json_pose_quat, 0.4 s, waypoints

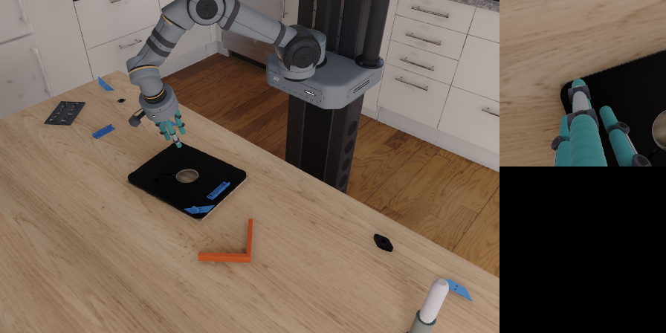R 449 -189 829, -32 -10 -94, -50 86 8, 42. Base. Camera 1124 755 1651, -56 -52 -64, -68 74 0
{"arm": {"position": [0.449, -0.189, 0.829], "rotation": [0.170, 0.265, -0.949, 0.005], "gripper": 0.042}, "base": [0.000, 0.000, 0.000]}

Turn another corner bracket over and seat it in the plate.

{"arm": {"position": [0.417, -0.343, 0.836], "rotation": [0.281, 0.071, -0.957, 0.016]}}
